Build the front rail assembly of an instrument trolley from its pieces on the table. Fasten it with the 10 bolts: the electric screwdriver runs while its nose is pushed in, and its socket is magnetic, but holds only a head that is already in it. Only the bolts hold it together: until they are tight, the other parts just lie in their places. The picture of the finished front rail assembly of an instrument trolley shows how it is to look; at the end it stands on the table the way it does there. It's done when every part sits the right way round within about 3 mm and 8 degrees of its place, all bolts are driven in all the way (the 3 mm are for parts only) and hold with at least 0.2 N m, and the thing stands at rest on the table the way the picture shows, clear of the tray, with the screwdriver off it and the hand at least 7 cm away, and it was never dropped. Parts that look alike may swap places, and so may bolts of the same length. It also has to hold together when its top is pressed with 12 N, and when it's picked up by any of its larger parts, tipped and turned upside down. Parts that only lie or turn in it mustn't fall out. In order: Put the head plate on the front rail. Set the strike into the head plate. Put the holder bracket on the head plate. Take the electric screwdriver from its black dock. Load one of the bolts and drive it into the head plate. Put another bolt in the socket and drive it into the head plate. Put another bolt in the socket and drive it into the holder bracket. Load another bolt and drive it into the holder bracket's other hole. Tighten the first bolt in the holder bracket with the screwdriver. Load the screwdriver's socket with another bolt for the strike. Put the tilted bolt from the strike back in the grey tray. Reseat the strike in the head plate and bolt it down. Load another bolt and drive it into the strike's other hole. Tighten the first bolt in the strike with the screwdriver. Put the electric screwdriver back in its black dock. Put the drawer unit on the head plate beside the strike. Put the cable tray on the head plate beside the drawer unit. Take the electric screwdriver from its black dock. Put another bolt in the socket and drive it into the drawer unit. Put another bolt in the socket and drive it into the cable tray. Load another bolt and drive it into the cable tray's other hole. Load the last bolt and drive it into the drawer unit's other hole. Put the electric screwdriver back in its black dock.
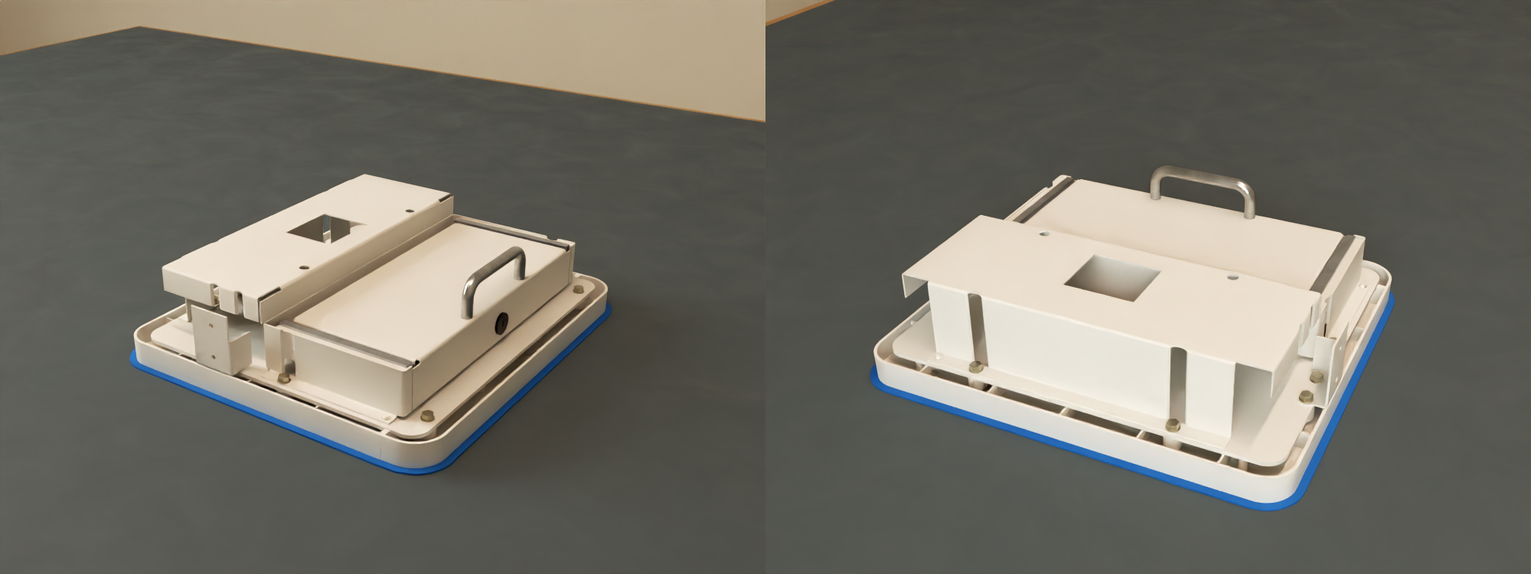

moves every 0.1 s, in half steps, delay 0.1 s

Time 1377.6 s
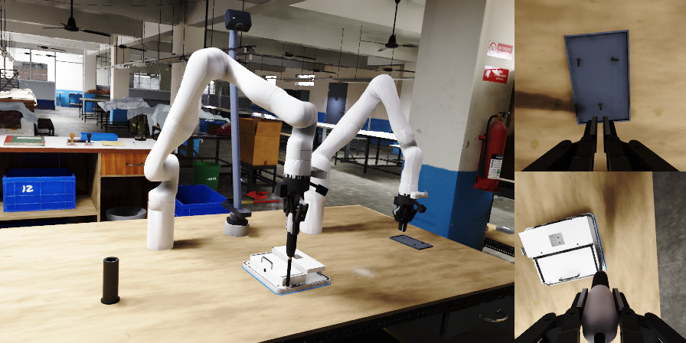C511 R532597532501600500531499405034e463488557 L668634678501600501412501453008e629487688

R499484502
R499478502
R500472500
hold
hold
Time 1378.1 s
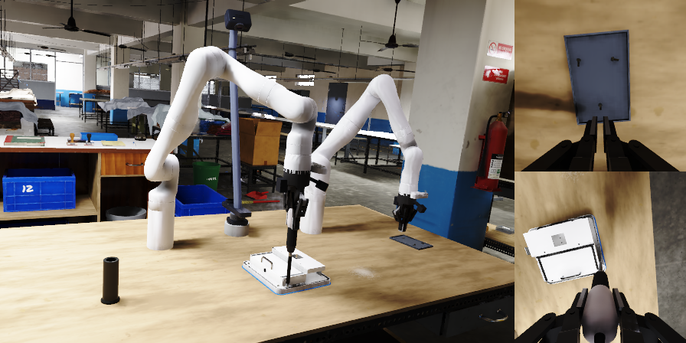C511 R532593532501600500531499405034e462486558 L668634678501600501412501453008e629487688

hold
R500496500
Re502498505
hold
hold
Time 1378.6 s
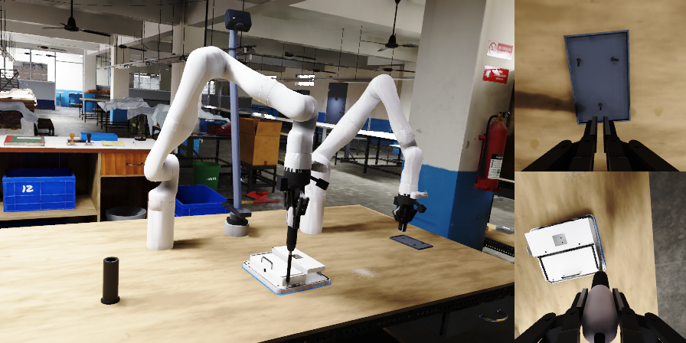C511 R532593532501600500531500405034e463487559 L668634678501600501412502453008e629487688

hold
hold
hold
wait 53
L500506500500496500500
L498516499500490500500
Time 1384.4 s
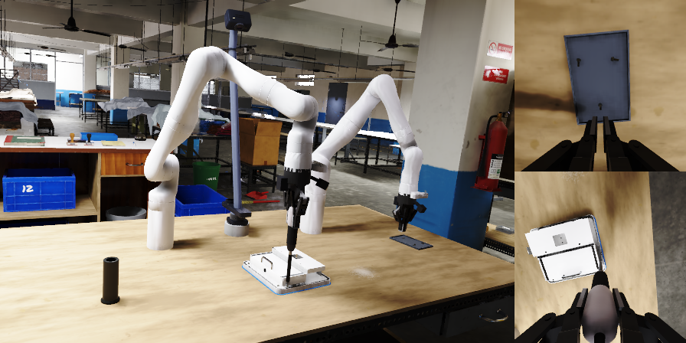C511 R532593532501600500531500405034e463486559 L668634678501600501412502453008e629487688

L496524498500488500500
L498524499500486500500
L500524500500490500500
L500520500
L500516500500498500500
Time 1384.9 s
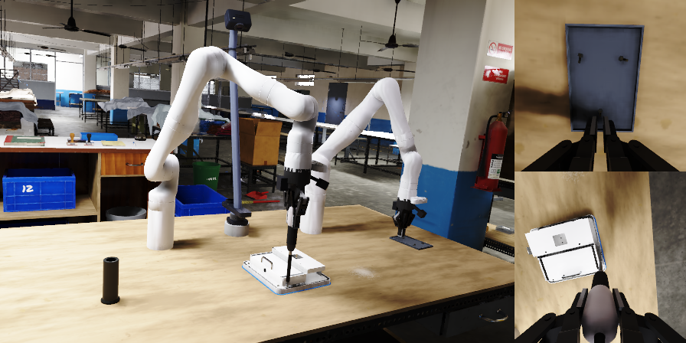C511 R532593532501600500531500405034e463486559 L668640678501600501417501444008e633490686

L500510500
L500506500
L500504500500500500495
hold
hold
hold
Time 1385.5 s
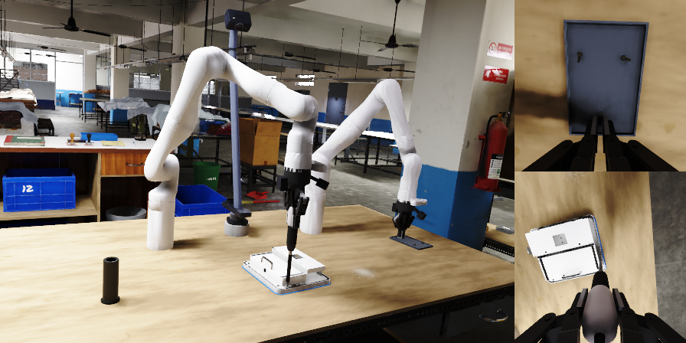C511 R532593532501600500531500405034e463486559 L668642678501600501417501444003e635491686

L502504501
hold
L502504501500500500508
hold
hold
hold
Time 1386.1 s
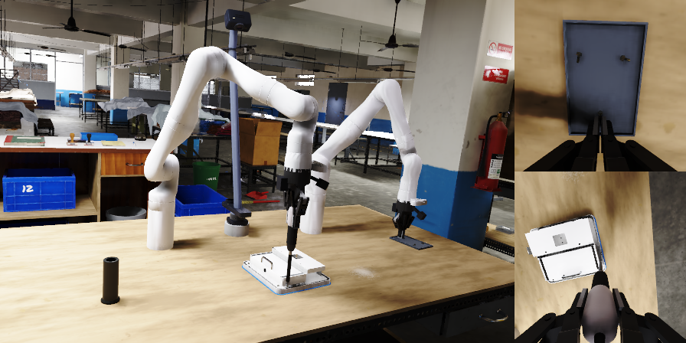C511 R532593532501600500531500405034e463486559 L668642678501600501417501444002e635491686

hold
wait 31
L502496501
L502472501e477482493
L500440500
L501416498500502500500
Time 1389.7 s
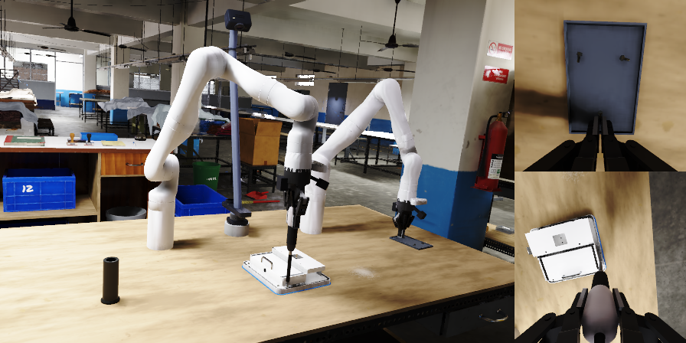C511 R532593532501600500531500405034e463486559 L668640678501600501417501444003e633489686

L494412488500506504500
L479424461500518513500
L459450436500532524500
L449478420497540530500
L447496417494542531500
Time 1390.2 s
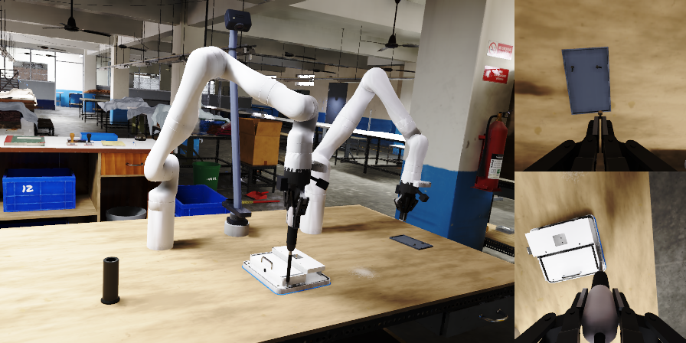C511 R532593532501600500531500405034e463486559 L664620670493600502411495455003e620481684

L442502417492544531500
L441500419489544532500
L439502422486542533500
L438504426485542533500
L436504430483540532500
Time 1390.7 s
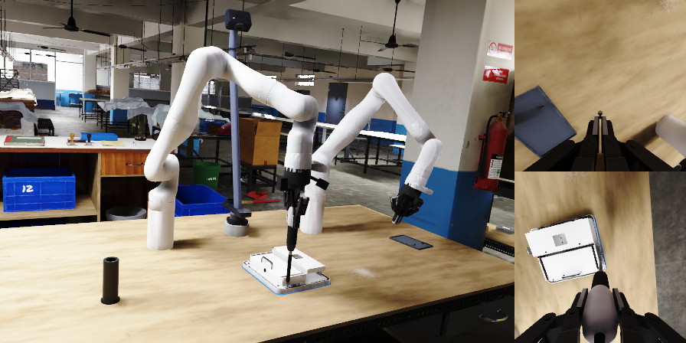C511 R532593532501600500531500405034e463486559 L649619649467594502406467494003e631487678

L435502431480538533500
L435502436478538532500
L434502438476536533500
L433500441476534533500
L431500445473532534500
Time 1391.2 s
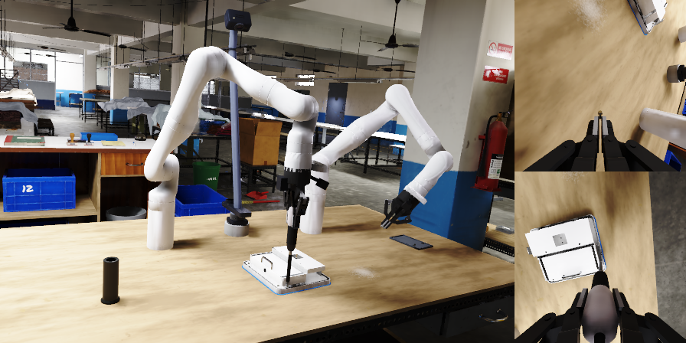C511 R532593532501600500531500405034e463486559 L632619631442582502424445534003e645499673

L430502447471532533500e558568490
L431502449469530532500
L429502453467526531500
L428500457465524532500
L429500459463522531500
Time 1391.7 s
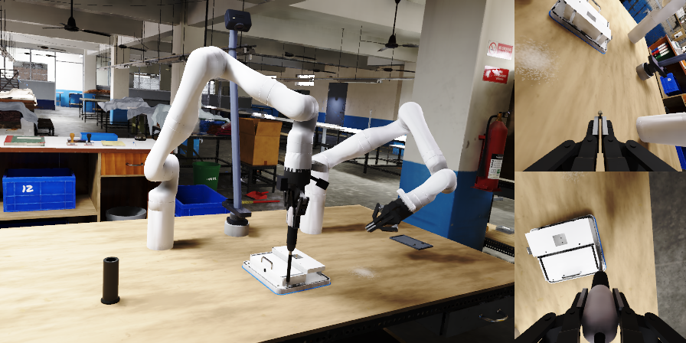C511 R532593532501600500531500405034e463486559 L615619619423564503453440565003e659517669

L428500461463522531500
L426500465462520533500
L427500467462516533500
L427500472460514532500
L422500474459512531500
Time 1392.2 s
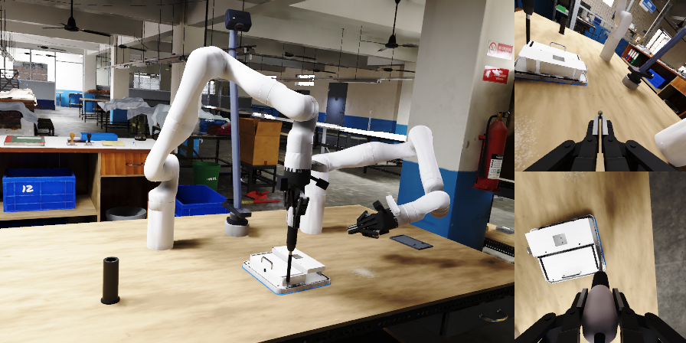C511 R532593532501600500531500405034e463486559 L593620607407537503487460591003e669540665

L420500477459510531500
L423500481461506530500
L432500485466504526500
L447500490473502520500
L474500494486500511500
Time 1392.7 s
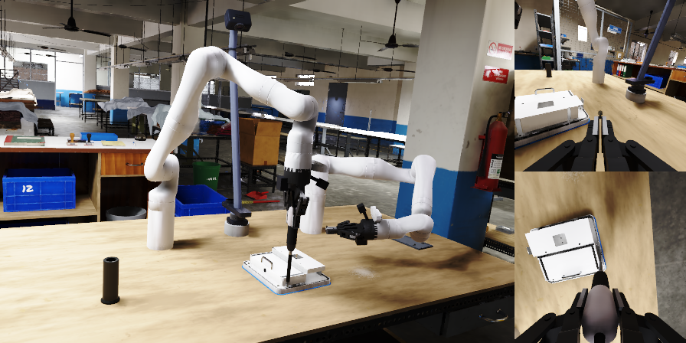C511 R532593532501600500531500405034e463486559 L572619601401511503502494600003e674569661

L494500499
hold
L500500500500500500500
hold
hold
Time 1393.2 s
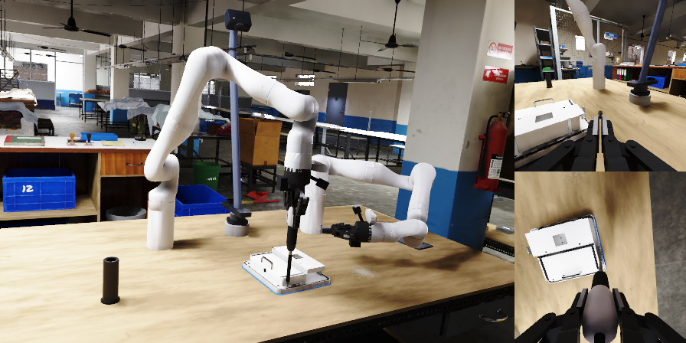C511 R532593532501600500531500405034e463486559 L569619601400506502502501600003e674575661

hold
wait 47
R500496500
R500482500
R499464502
R499442502
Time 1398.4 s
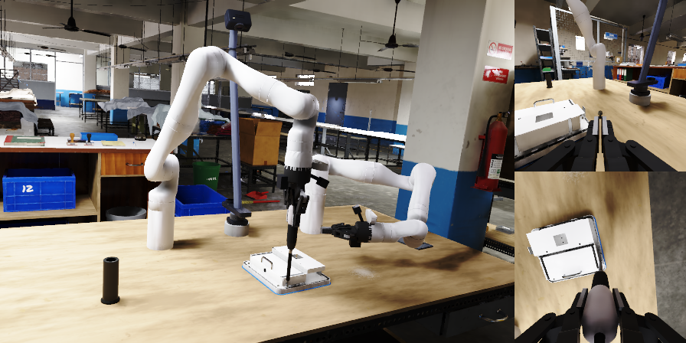C511 R532590532501600500531500405034e463486559 L569619601400505502502501600003e674575661

R502426501
R506414510
R512414526502500501500
R524436551
R534464572
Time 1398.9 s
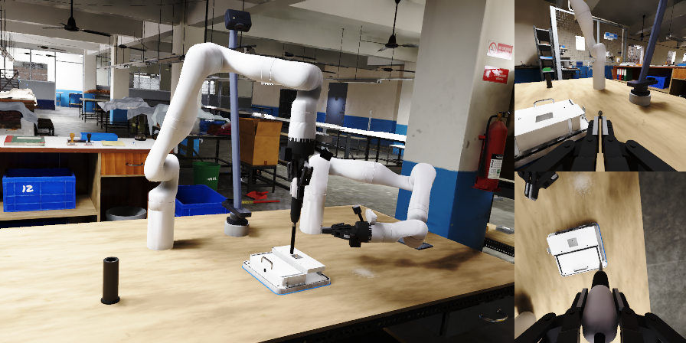C511 R534570536501600501531500405034e460483563 L569619601400505502502501600003e674575661

R543486587
R542490589
R542492589
R542492589
R542492589
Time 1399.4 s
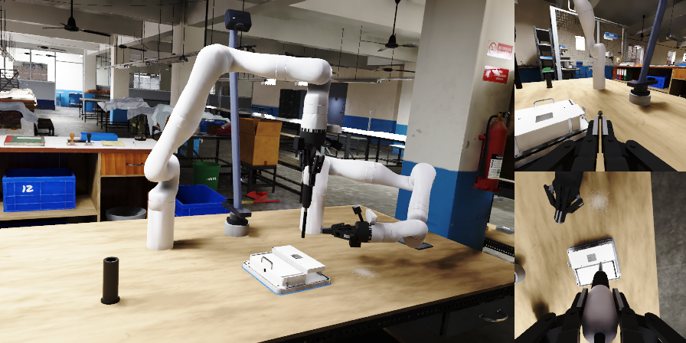C511 R545567558501600501531500405034e467483571 L569619601400505502502501600003e674575661

R542490589
R542492589
R544492590
R542492589
R542490589
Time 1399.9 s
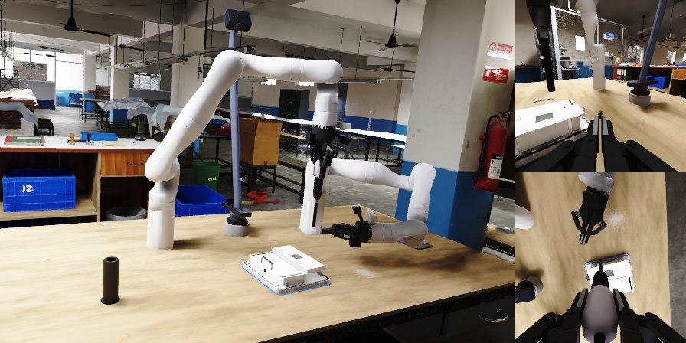C511 R557565582501600501531501405034e477486579 L569619601400505502502501600003e674575661

R540494583
R536496577
R523508553
R514522527
R506520505
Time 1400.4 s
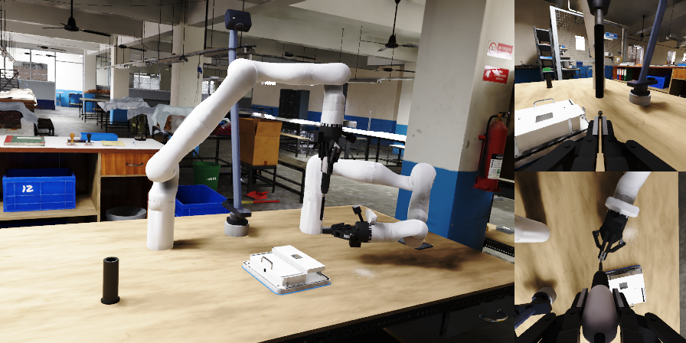C511 R565564601500600500531500405034e487491589 L569619601400505502502501600003e674575661

hold
hold
R498496499
Le502518510
hold
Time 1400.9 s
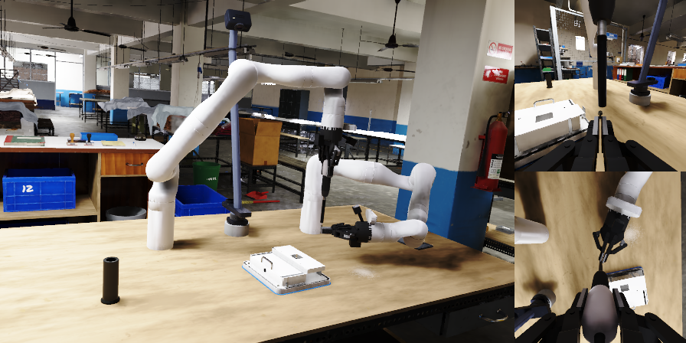C511 R566567601501600501531501405034e488491589 L569619601400505502502501600003e674575661

hold
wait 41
R501500498
R501504494
R499508493
R498508495
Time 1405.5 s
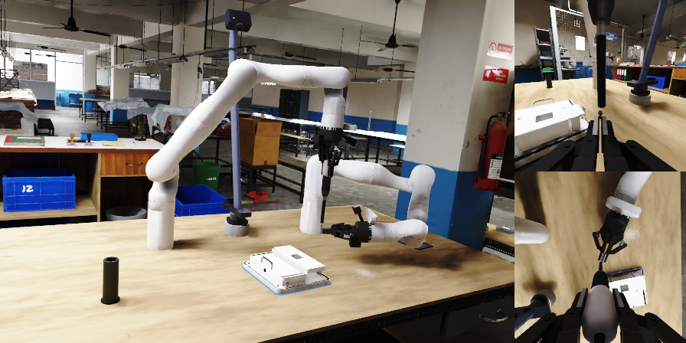C511 R566567601501600501531500405034e488491588 L569619601400505502502501600003e675577662

R498506499
R500506500498500499500
R500510500
R500512500
R500510500
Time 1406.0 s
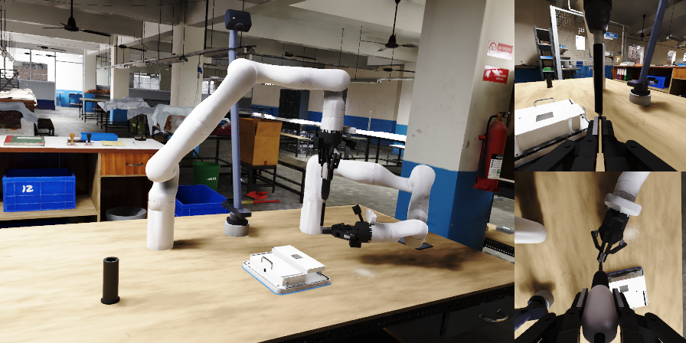C511 R566570600501600500531500405034e487491588 L569620601400506502502501600003e675577662

hold
R500500500 L500496500
R500494500
R499488502
R498486504502500501500
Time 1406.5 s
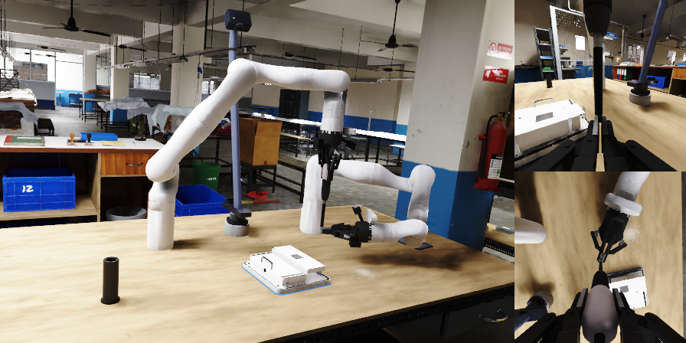C511 R566570600501600500531500405034e487491588 L569619601400506502502501600003e675577662

R500484504
hold
hold
hold
hold
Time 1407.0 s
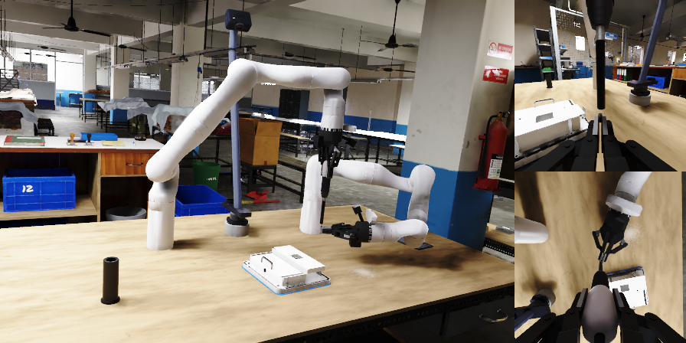C511 R566568601501600501531501405034e487491588 L569619601400505502502501600003e675577662

Re500498513 Le500510504
hold
hold
hold
hold
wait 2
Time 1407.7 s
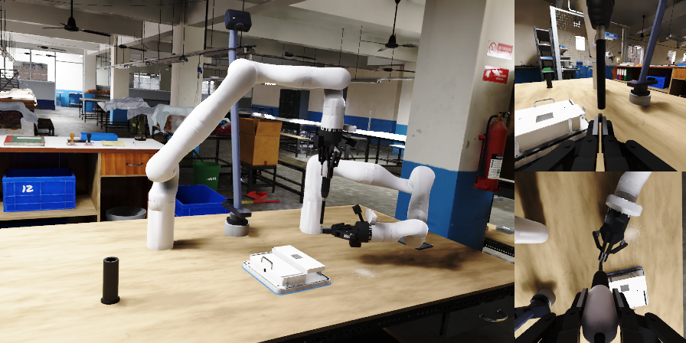C511 R566568601501600501531501405034e487491589 L569619601400505502502501600003e675578663

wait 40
L500500500500500500490
R502502501498500499500
R501504503
R499506502498500499500
R500506500
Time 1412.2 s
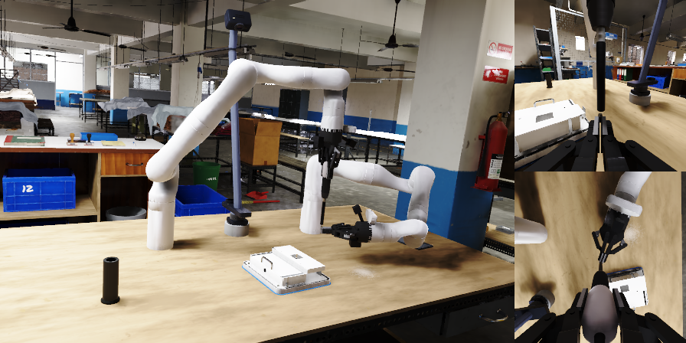C511 R566569601501600500531500405034e487491589 L569619601400505502502501600002e675578663

R500508500
R500512500
R500516500
R500520500
R499520502
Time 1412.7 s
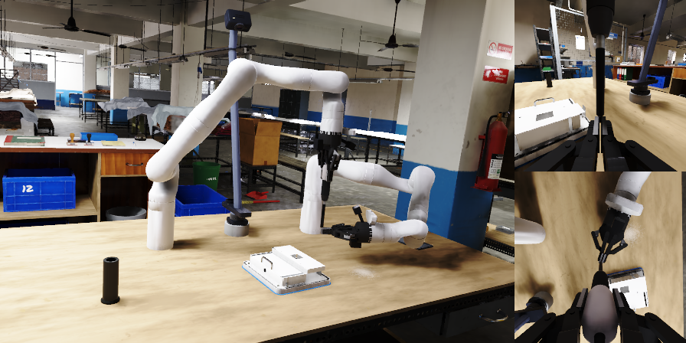C511 R566571601502600500531499405034e487490589 L569620601400506502502501600002e675578663

hold
R500504500
R500494500
R500494500
hold
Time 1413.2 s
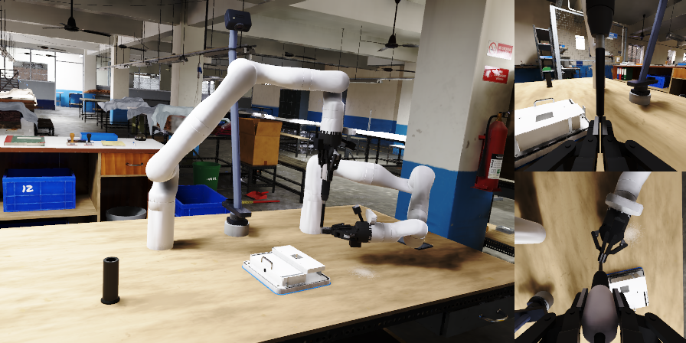C511 R566570601501600500531500405034e487491589 L569619601400506502502501600002e675578663

R499502502
hold
hold
Re500500509
hold
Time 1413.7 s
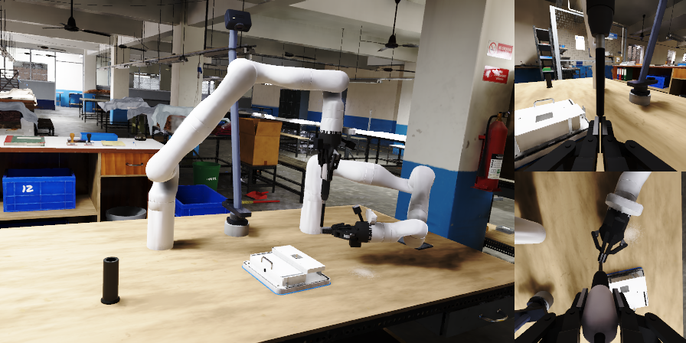C511 R566570601501600500531499405034e487490589 L569619601400506502502501600002e675578663

hold
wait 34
R500500500
R500496500
R500492500
R500488500
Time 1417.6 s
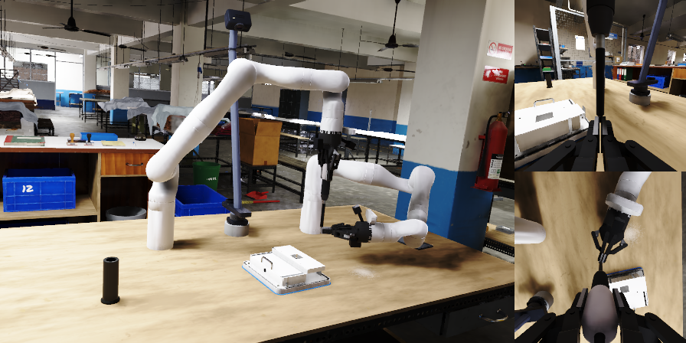C511 R566570601501600500531499405034e487490591 L569619601400506502502501600002e675578663

R500486500
hold
hold
hold
hold
R500496500
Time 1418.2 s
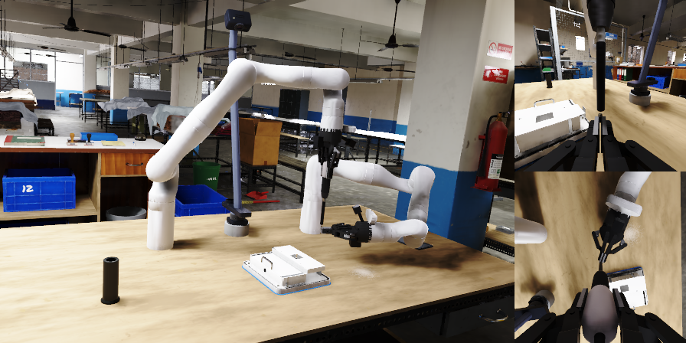C511 R566568601501600500531500405034e487490591 L569619601400505502502501600002e675578663

hold
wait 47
R502500501
R501504503497500501500
R501506503
R499506502
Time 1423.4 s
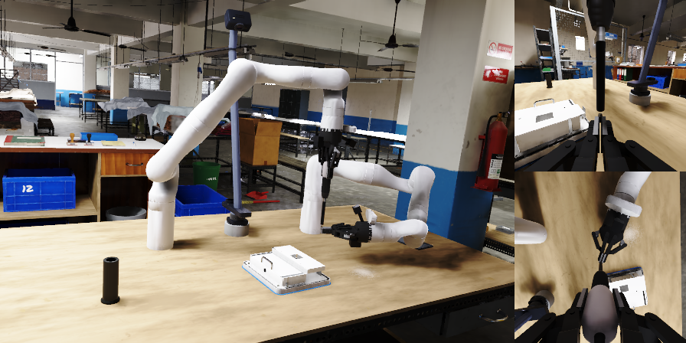C511 R566569601501600499531499405034e487490591 L569619601400505502502501600002e675578663

R501508498
R500512500
R500516500
R498522499
R500520500
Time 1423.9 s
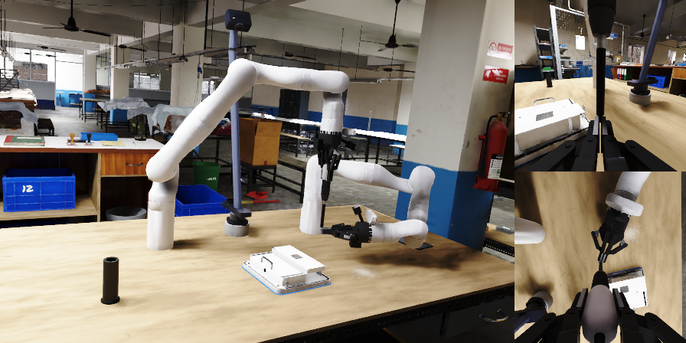C511 R566571602501600499531498405034e487490591 L569620601400506502502501600002e675578663

hold
R500504500
R498494499
R498494499
R500500500
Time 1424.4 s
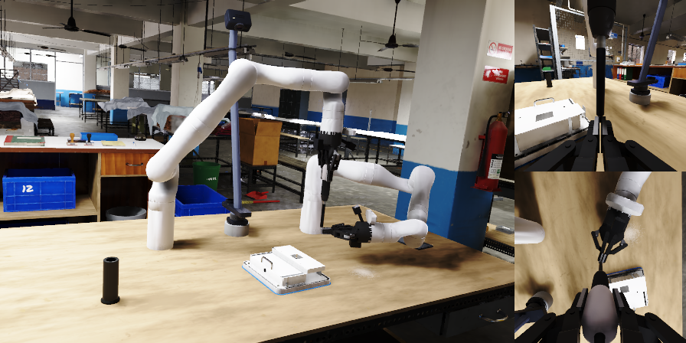C511 R566570601501600499531499405034e487490591 L569620601400506502502501600002e675578663

hold
hold
hold
Le500512504
hold
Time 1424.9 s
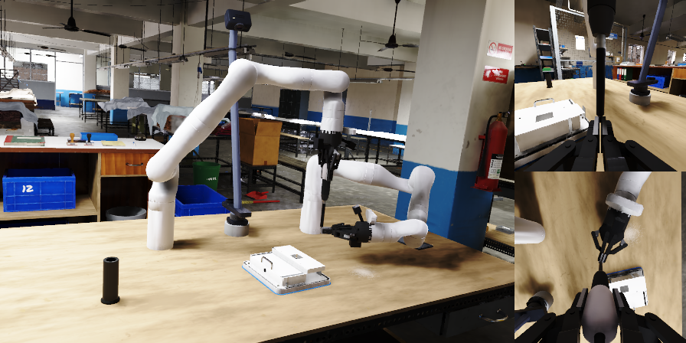C511 R566570601501600499531499405034e487490591 L569619601400506502502501600002e675578663

hold
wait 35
R500498500
R500494500
R500490500
R500486500
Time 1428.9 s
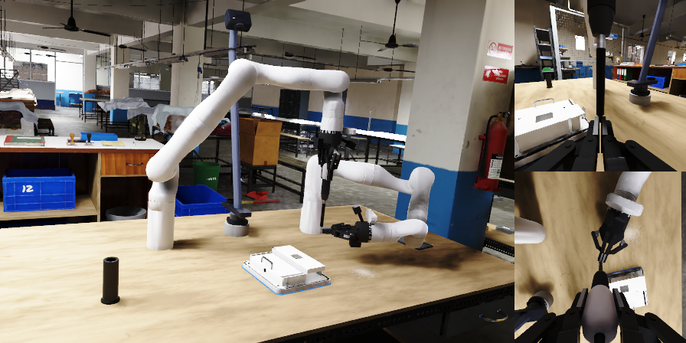C511 R566570601501600499531499405034e487490591 L569619601400506502502501600002e675580664

hold
hold
hold
hold
hold
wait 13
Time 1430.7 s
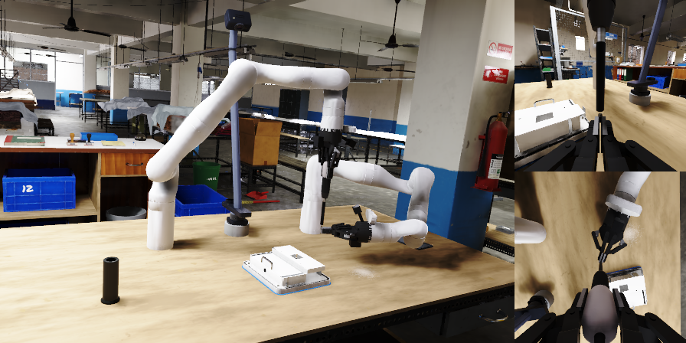C511 R566569601501600499531499405034e487490591 L569619601400505502502501600002e675580664

hold
hold
hold
hold
hold
hold
hold
hold
hold
hold
hold
hold
hold
hold
hold
hold
hold
hold
hold
hold
hold
hold
hold
hold
hold
R500496500
R500494500
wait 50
R500500500
R498504499
R498508499501500498500
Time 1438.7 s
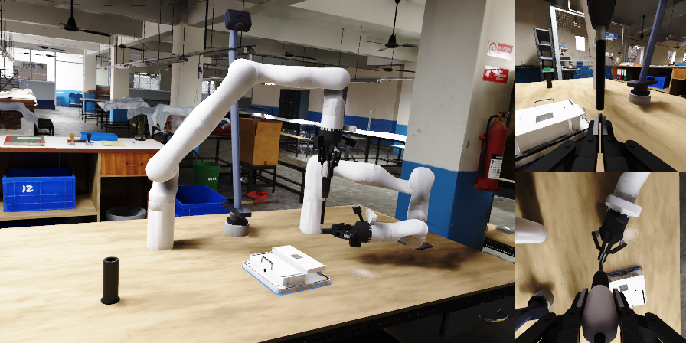C511 R566568601501600499531499405034e487490591 L569619601400505502502501600002e675580664

R500506500
R500506500
R500512500
R500518500
R500522500
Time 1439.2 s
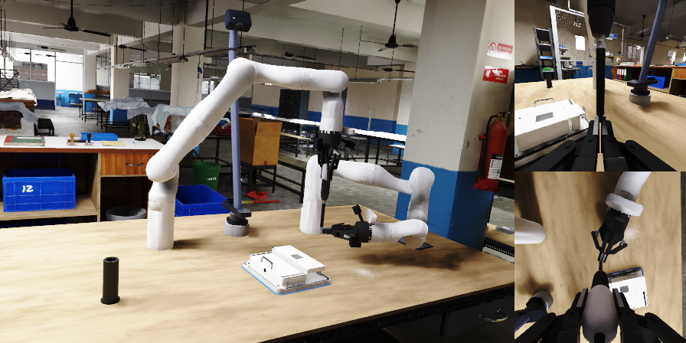C511 R566570601502600499531499405034e486490591 L569620601400506502502501600002e675580664

R500520500
hold
R500506500
R500494500
R500494500
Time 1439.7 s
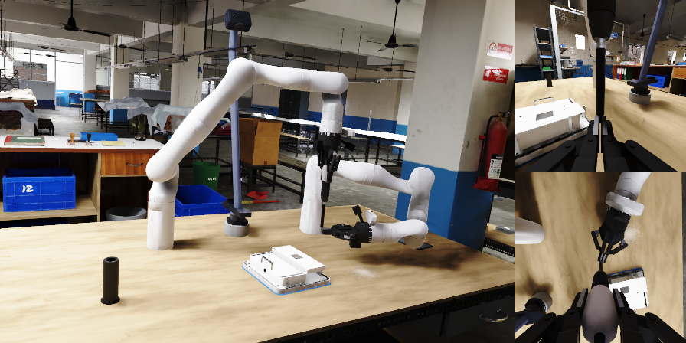C511 R566571601502600499531499405034e487490591 L569620601400506502502501600002e675579664

R500500500
hold
hold
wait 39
R500498500
R500494500
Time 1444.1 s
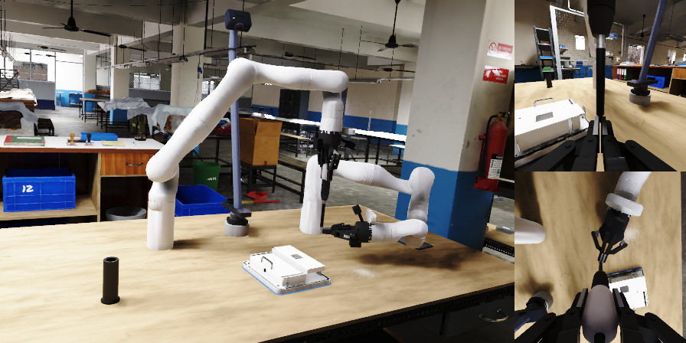C511 R566570601502600499531499405034e487490591 L569620601400506502502501600002e675580664

R500490500
R500488500
R500488500
hold
hold
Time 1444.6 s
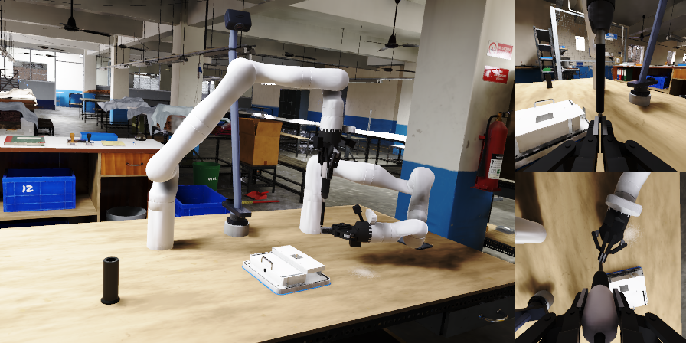C511 R566569601501600499531499405034e487490591 L569619601400505502502501600002e675580664

hold
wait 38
R500496500
R500494500
hold
hold
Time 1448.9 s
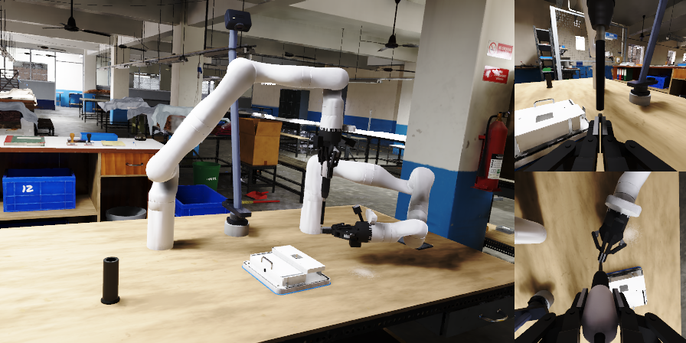C511 R566568601502600499531499405034e487490591 L569619601400505502502501600002e675580664

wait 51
R499502502
R499506502499500502500
R499506502
R500506500
R500508500
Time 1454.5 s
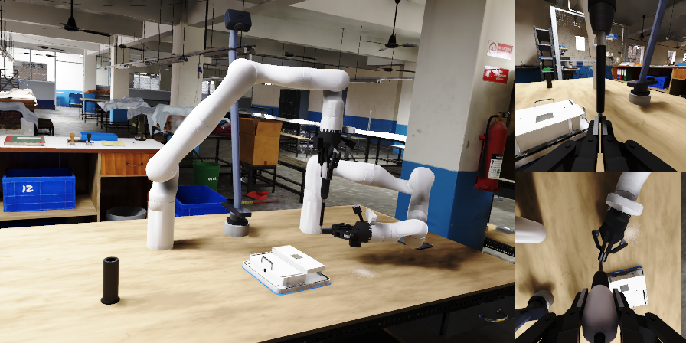C511 R566569602501600499531499405034e487490591 L569619601400505502502501600002e675580664

R500512500
R500518500
R500522500
R500520500
hold
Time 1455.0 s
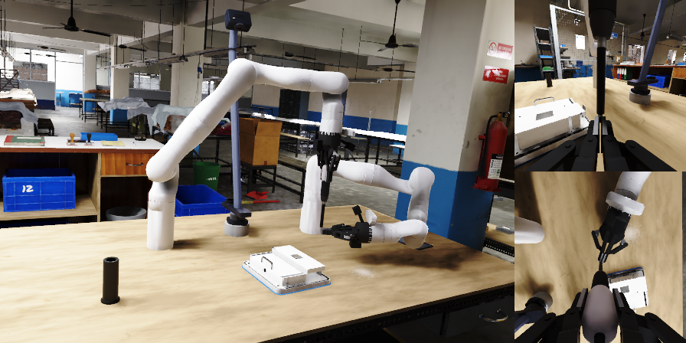C511 R566572602501600499531498405034e487490591 L569620601400506502502501600002e675580664

R498506499
R498494499
R500494500
R500502500
hold
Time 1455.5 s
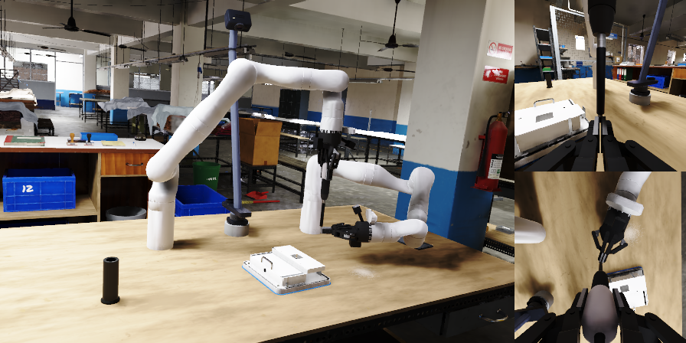C511 R566570602501600499531499405034e487490591 L569619601400506502502501600002e675579664

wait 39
R500502500
R500500500
R500496500
R500492500
R500488500
hold
